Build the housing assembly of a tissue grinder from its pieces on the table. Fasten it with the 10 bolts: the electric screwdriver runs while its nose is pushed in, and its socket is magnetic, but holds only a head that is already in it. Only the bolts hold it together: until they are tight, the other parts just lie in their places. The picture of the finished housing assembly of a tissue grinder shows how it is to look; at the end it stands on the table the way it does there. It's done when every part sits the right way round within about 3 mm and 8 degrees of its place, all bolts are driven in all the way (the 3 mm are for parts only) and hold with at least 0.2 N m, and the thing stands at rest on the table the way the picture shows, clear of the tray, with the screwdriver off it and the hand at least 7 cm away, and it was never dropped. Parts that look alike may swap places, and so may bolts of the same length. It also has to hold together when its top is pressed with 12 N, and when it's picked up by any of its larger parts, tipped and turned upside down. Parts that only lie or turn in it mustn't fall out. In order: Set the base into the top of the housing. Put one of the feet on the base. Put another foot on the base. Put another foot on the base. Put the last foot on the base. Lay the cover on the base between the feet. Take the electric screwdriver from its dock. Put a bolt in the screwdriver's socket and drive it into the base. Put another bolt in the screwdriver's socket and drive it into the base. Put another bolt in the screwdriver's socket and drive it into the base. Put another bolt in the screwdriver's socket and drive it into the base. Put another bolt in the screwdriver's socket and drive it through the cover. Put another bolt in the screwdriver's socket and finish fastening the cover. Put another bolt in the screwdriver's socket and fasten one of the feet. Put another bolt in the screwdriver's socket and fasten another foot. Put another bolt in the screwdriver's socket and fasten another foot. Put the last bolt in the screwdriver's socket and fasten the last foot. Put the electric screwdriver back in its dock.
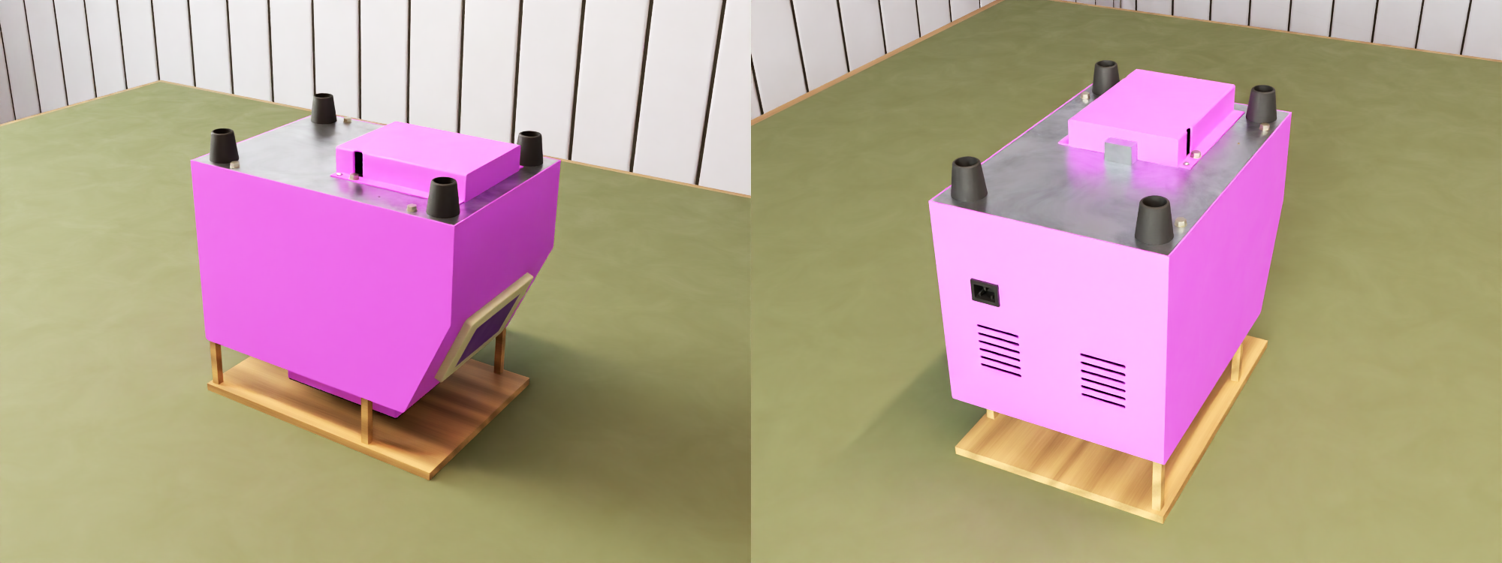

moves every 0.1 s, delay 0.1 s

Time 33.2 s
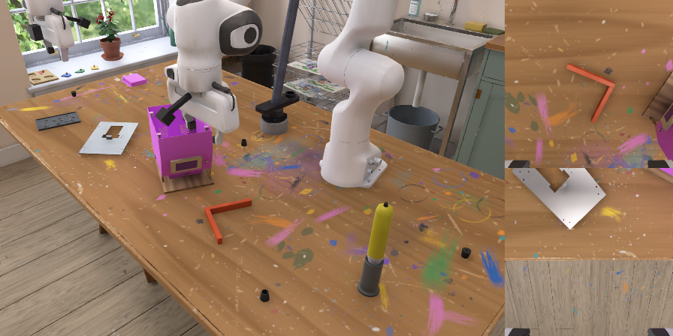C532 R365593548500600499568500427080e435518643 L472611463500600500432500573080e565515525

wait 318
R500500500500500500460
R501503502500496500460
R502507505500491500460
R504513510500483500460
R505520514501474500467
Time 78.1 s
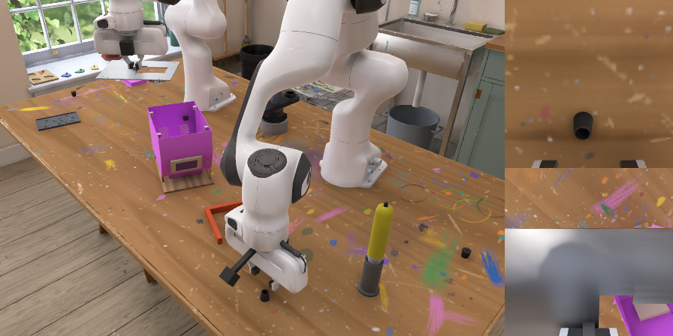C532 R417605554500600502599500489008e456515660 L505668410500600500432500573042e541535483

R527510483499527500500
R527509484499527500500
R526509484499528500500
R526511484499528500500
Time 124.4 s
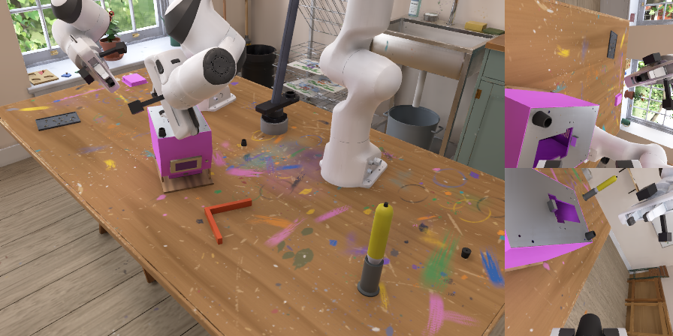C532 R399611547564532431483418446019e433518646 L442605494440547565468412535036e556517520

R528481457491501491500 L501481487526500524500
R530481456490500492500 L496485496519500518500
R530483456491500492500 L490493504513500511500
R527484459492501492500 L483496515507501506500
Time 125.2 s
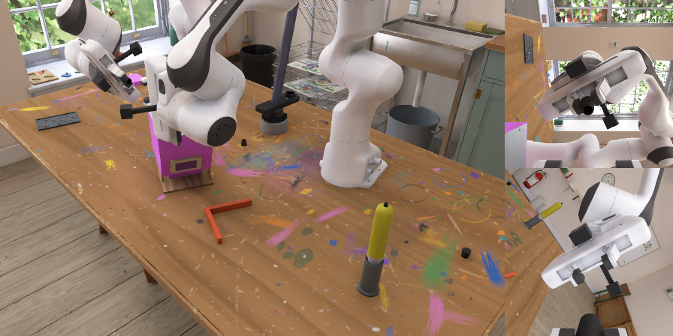C532 R420598514568501427464413465019e429522634 L433598499432499574500400499036e546521511

R501499497 L489500512
R500500500500500500500 L495500507
R500500500
L500500500
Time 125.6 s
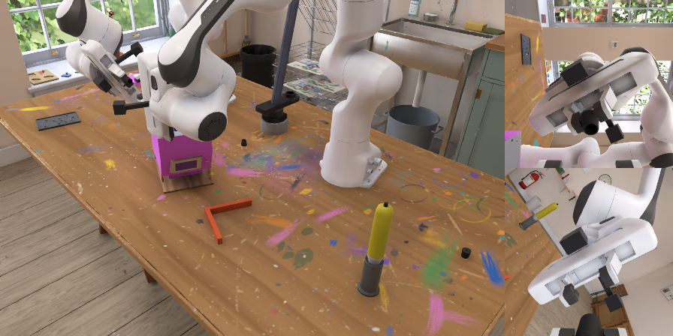C532 R421597513568500426463413466019e429522633 L429597503432500573500400499036e544521512

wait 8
L499499501
L497498504499500499500
L494498507498500498500
L491499510498500498500
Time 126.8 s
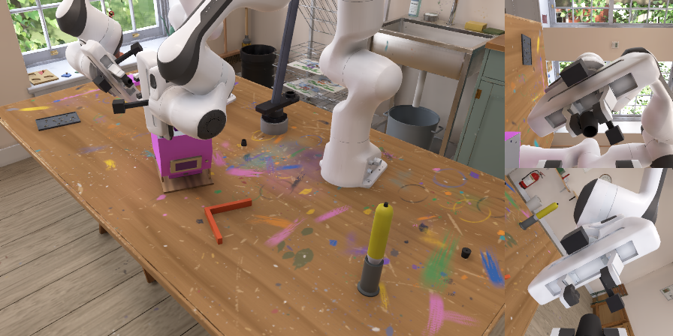C532 R421597513568500426463413466019e429522633 L428597504432501573499400500036e544521513

L490500512498501498500
L490500512498501498500
L491500510
L492500510
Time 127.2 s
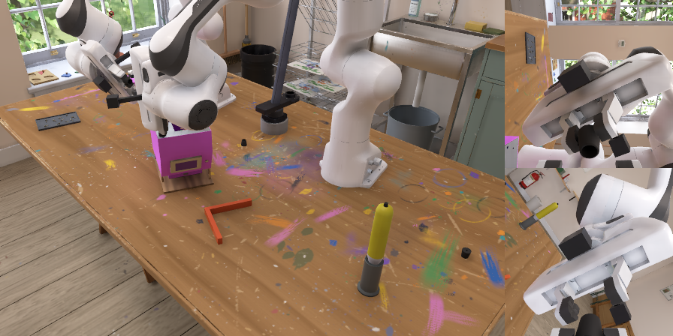C532 R421597513568500426463413466019e429522633 L424597509433505574496400503036e543521514

L494500508
L495500507
L497501504
hold
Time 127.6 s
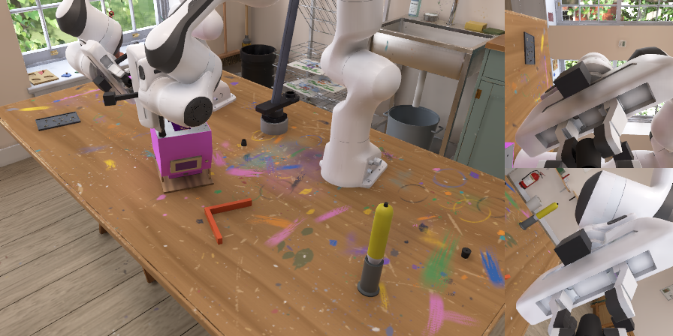C532 R421597513568500426463413466019e429522633 L422597512433505574496400503036e542521515

hold
L500500499500500500464
hold
hold
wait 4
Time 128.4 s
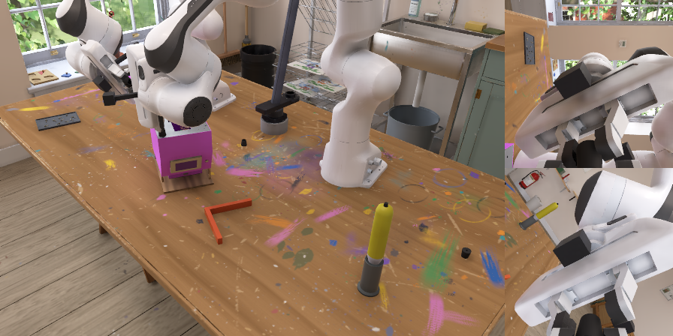C532 R421597513568500426463413466019e429522633 L422597512433505574496400503036e542521515

hold
hold
hold
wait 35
R500499500500500500517
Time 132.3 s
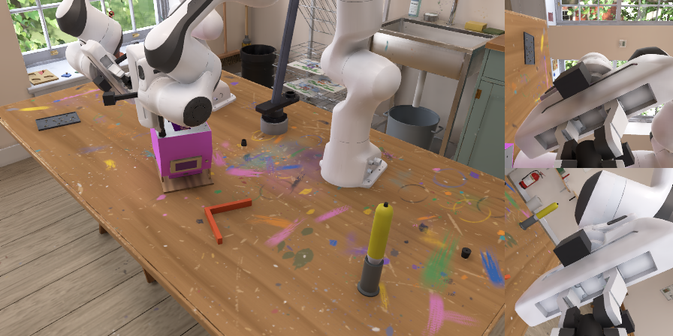C532 R421597513568500426463413466019e429522633 L422597512433505574496400503016e542521515

hold
hold
hold
hold
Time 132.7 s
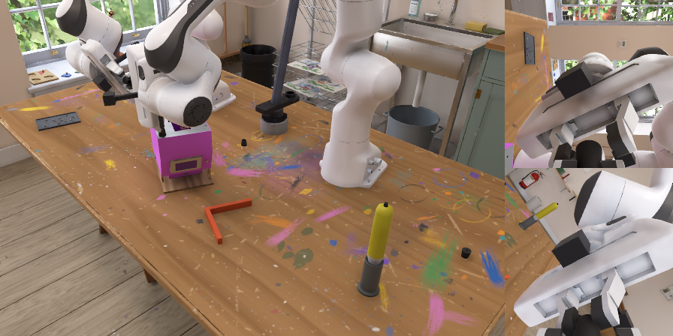C532 R421597513568500426463413466036e429522633 L422597512433505574496400503016e542521515

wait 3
R499501500
R496501503
R493500507
R487499513500500501500
R481499518500500502500 L501499499
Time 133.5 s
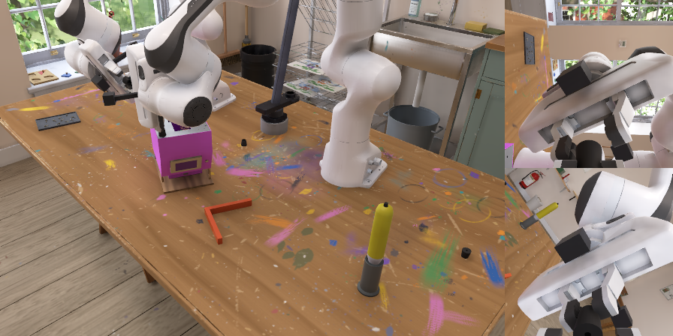C532 R419597515568500426463413466036e428522634 L422597512433505574496400503016e542521515

R474500523502500507500 L504497497
R470500527504499514500 L507494494499500499500
R465501530505498524500 L510495500495500496500
R462504534507495532500 L512500512490500491500
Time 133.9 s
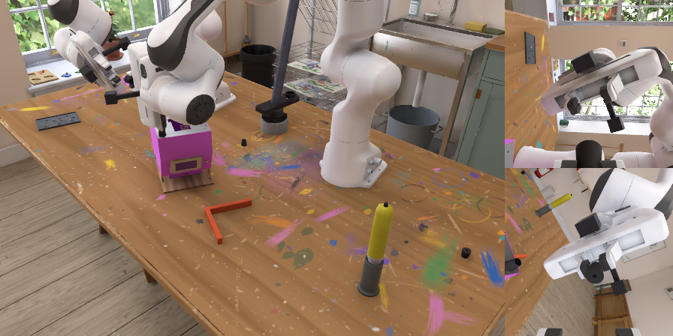C532 R407597525567513427477410463036e430520639 L424596510433507574495400504016e544521515

R459505536509493536500 L515509527484500485500
R458506537511491538500 L519516537478500479500
R457505538512488538500 L522521543473500475500
R455502538513485537500 L523523545471500473500
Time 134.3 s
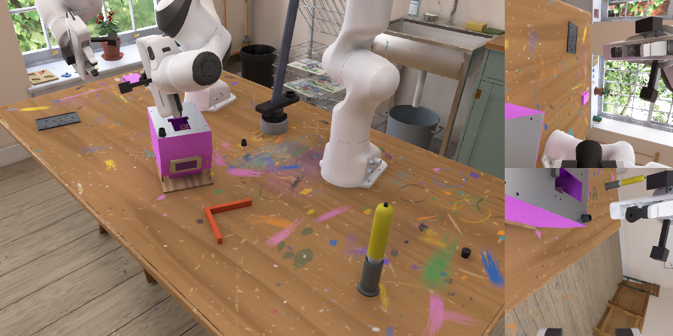C532 R390600541556556439529418451036e437517647 L431601522439541568471409529016e554517523

R457502537514484534500 L522523543471500474500
R461502534515484531500 L522521539472500476500
R463503531515483529500 L523520537473500477500
R463501530516482526500 L523519538475501478500
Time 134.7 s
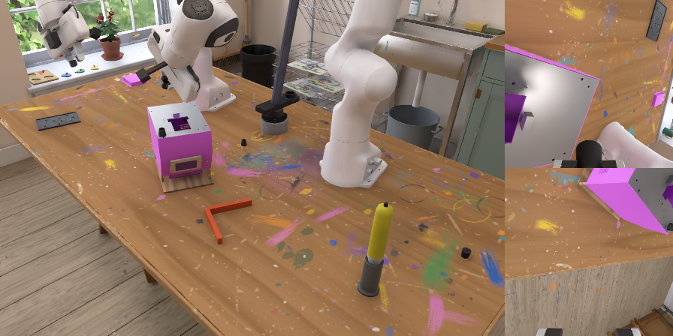C532 R373601557532588464573453450036e440516650 L441610539463583541443445560016e563515532

R463500530517482524500 L523520538476501478500
R466500527517484521500 L520526534478500480500
R472501523515486517500 L516531528481500484500
R482500515510491511500 L511528518488501490500
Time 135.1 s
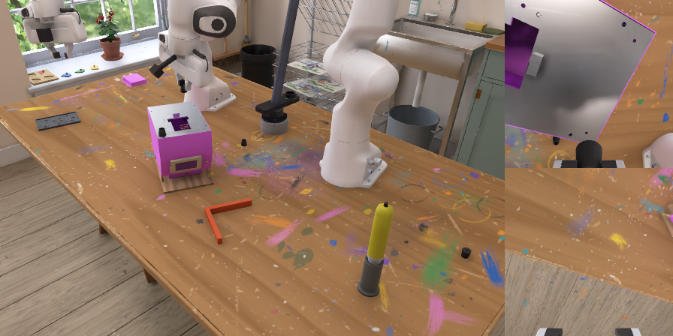C532 R358601569507599492593490464036e440516651 L451620554492599509432488572016e561516536

R490499508505495506500 L506518510495501495500
R496499503 L503508503499500498500
L501502501
L500500500500500500500
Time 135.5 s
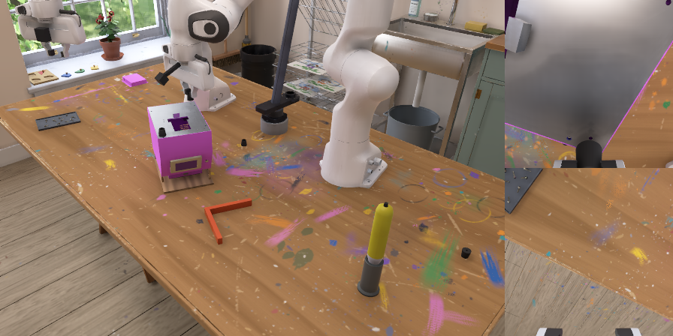C532 R354601573500600499595500470036e440516650 L453627558499600500432499573016e554517535

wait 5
R499500500
hold
hold
hold
hold
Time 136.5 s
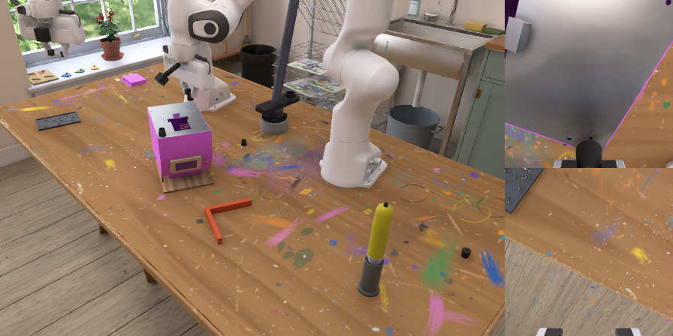C532 R354601573500600499595500470036e440516650 L453627558499600500432499573016e554517535

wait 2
L499503501
L499505501
L499508501
L499508501
L500506500
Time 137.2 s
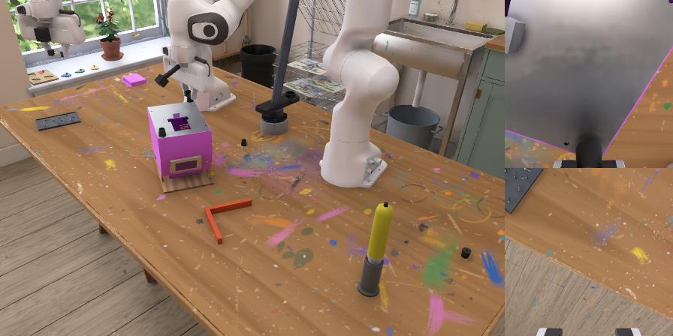C532 R354601573500600499595500470036e440516650 L453629558500600500432499573016e552517534

L500503500
L500502500
hold
hold
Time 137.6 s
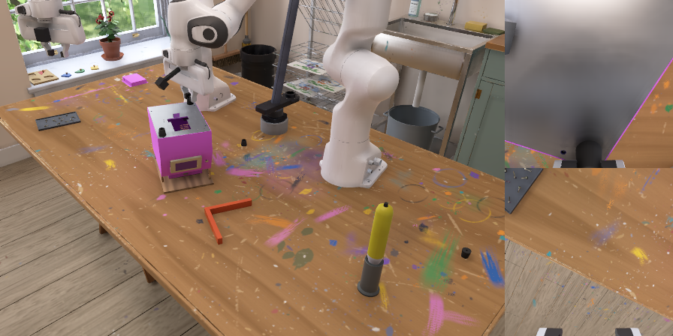C532 R354601573500600499595500470036e440516650 L453631558499600500432499573016e551517533

hold
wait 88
L500502500500500499515
hold
L500501500500500500500
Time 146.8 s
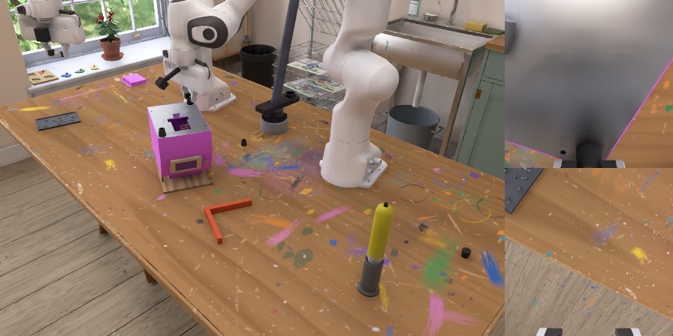C532 R354601573500600499595500470036e440516650 L453631558500600500432500573020e551518533

hold
hold
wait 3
L500499500
L500494500
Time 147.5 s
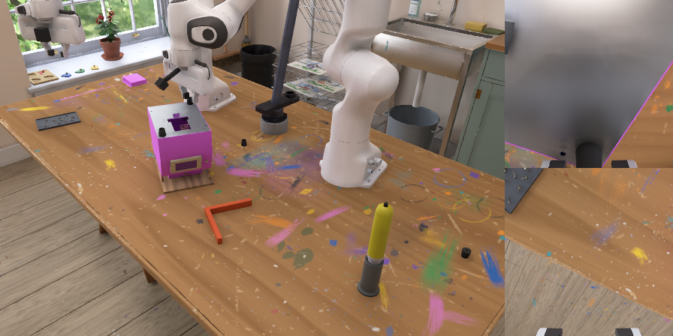C532 R354601573500600499595500470036e440516650 L453631558500600500432500573031e551518533

L500487499
L499478499
L500473499500500500511
L505477502500502500500
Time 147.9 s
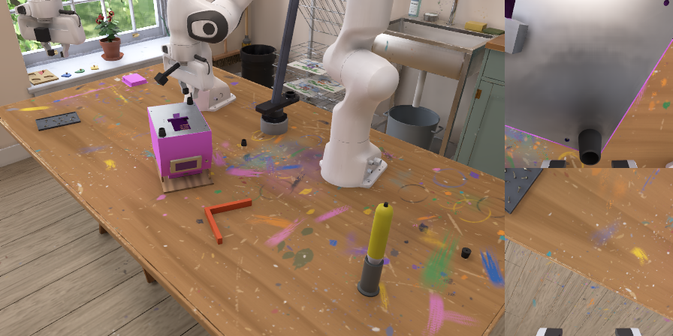C532 R354601573500600499595500470036e440516650 L453626558500600500432500573031e554517535

L513488505500505500500
L523505510500509499500
L532518514500512499500
L539527517500513500500
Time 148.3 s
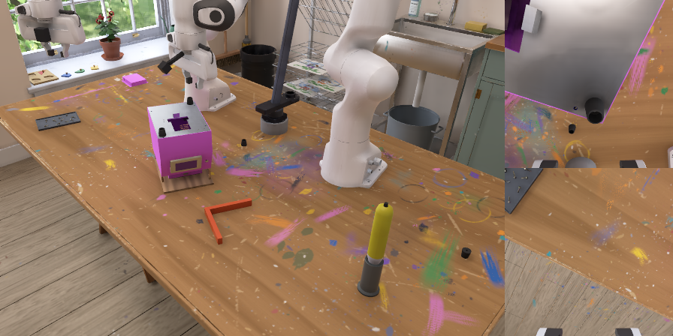C532 R354601573500600499595500470036e440516650 L458621560500600500438499578042e563516538

L540531519500514500500
L538537516499513500500
L534542513499512500500
L530546511500511500500
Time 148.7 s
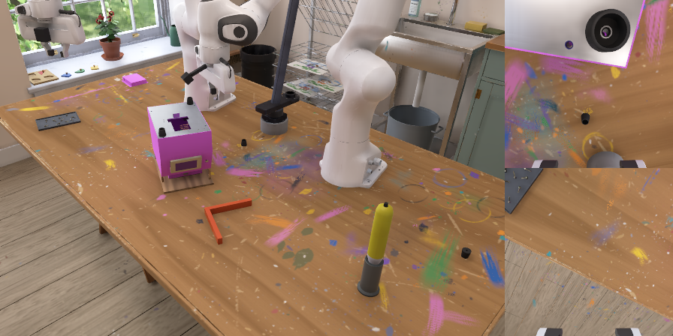C532 R354601573500600499595500470036e440516650 L474634567500600500454500589042e568516541

L528548510500510500500
L525548509500509500500
L522545509500509500500
L519537508501507500500
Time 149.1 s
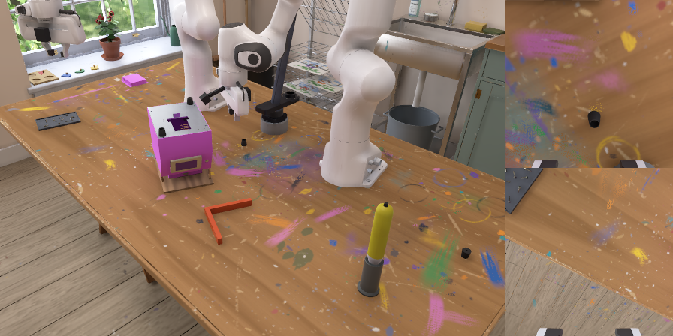C532 R354601573500600499595500470036e440516650 L487654571500600499469501595042e555517539

L515529506501505500500
L508518504501503500500
R500500500 L503508502501502500500
L501502501
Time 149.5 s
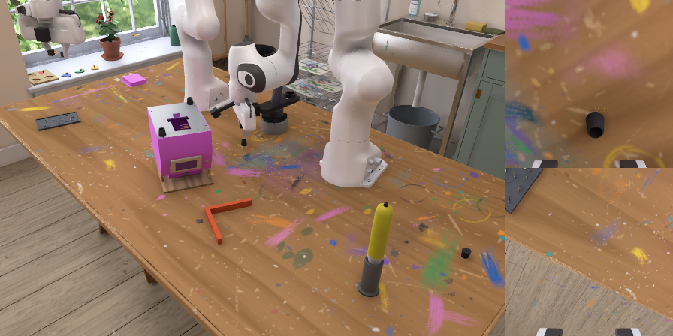C532 R354601573500600499595500470036e440516650 L493667574500600500477500597042e539521535

hold
hold
hold
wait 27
L500501500
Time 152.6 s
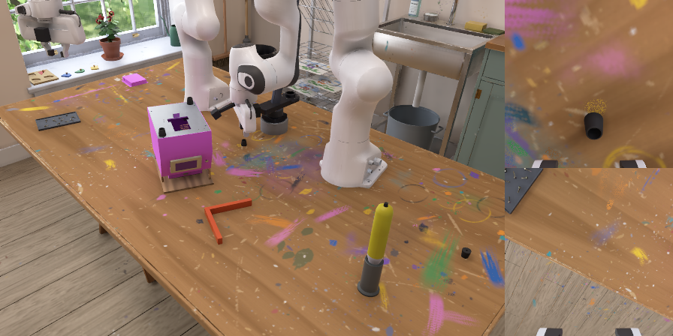C532 R354601573500600499595500470036e440516650 L494667574500600500478500597042e538522534

L500506501
L500512502
L500516503
L500517503
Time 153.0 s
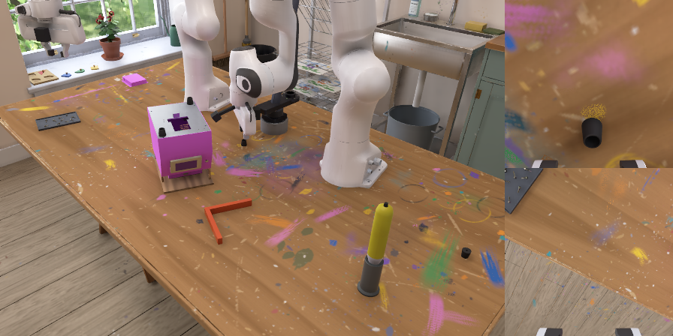C532 R354601573500600499595500470036e440516650 L494671575500600500478500597042e535523535

L500514502
L500510500
L500507500
L500507500
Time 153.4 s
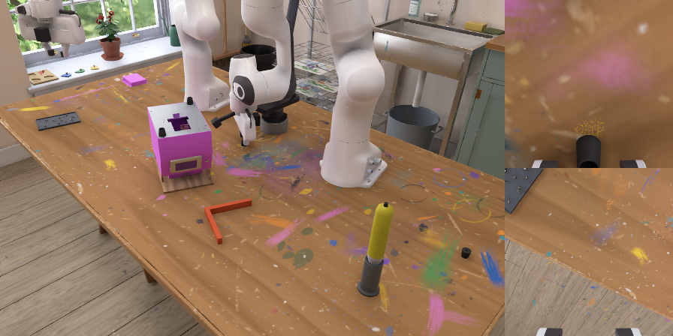C532 R354601573500600499595500470036e440516650 L493676575500600500478500597042e528528537

L500507500
L500506499
hold
hold
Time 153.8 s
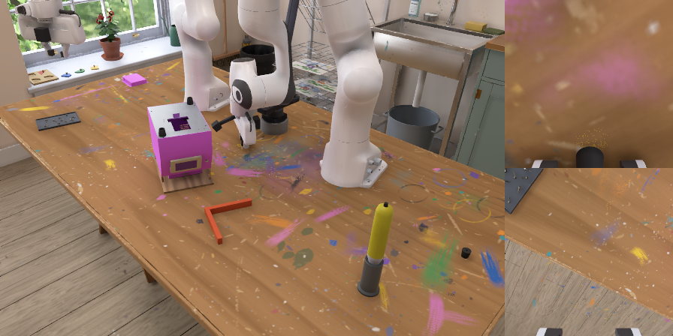C532 R354601573500600499595500470036e440516650 L494679575500600500478500597042e525530539

L500500500500500500460
L500500500500500500460
L500500500500500500460
L500500500500500500471
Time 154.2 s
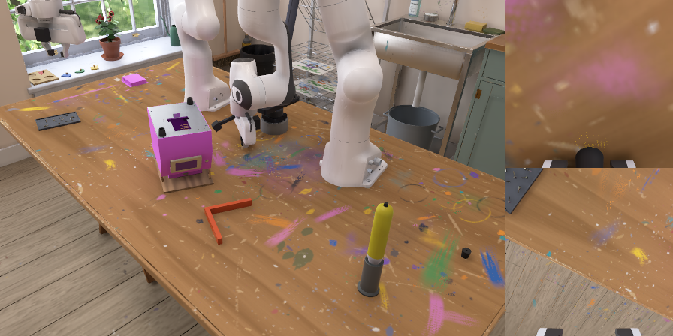C532 R354601573500600499595500470036e440516650 L494679575500600500478500597022e525530539

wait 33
L500499500
L500495500
L499489500
L498481500
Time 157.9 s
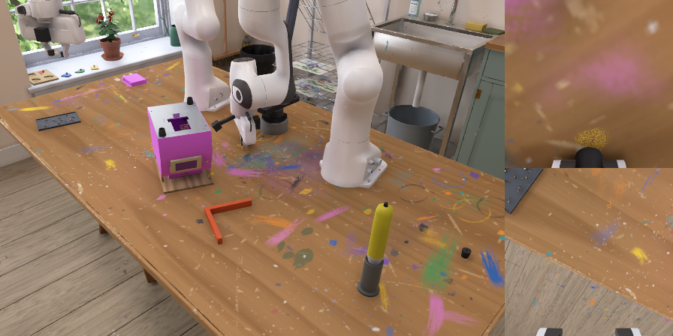C532 R354601573500600499595500470036e440516650 L494678575500600500478500597017e526529539

L496473500
L491465498
L484460494
L478458490
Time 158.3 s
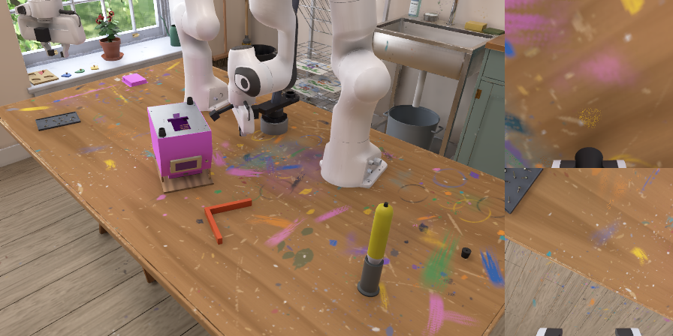C532 R354601573500600499595500470036e440516650 L491667575500600500478499598017e538522534

L474458488
L471456489
L470454490
L470452488
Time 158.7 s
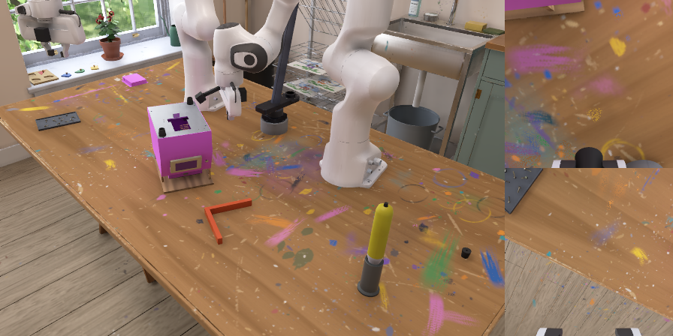C532 R354601573500600499595500470036e440516650 L481649570500600501478499598017e557517540

L470452486
L469454485
L467459485
L463467485
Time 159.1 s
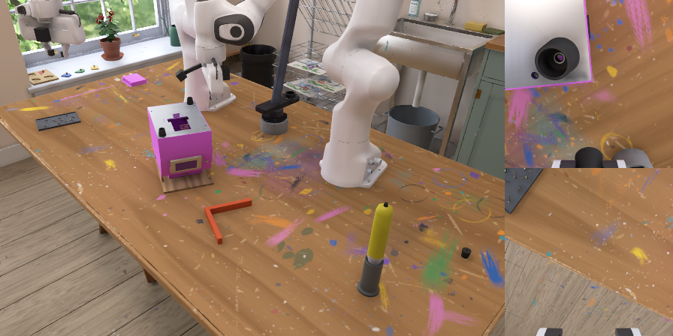C532 R354601573500600499595500470036e440516650 L468629565500600500478499598017e567516542

L459477483
L455490481
L452500480
L450505480
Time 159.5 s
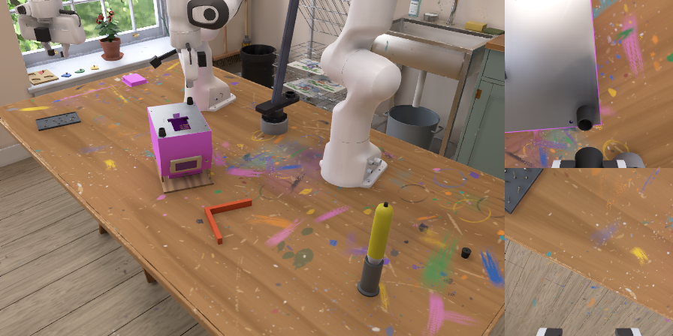C532 R354601573500600499595500470036e440516650 L451619558501600500478500598017e556517536

L451509482
L458518486
L469524491499500501500
L482520496
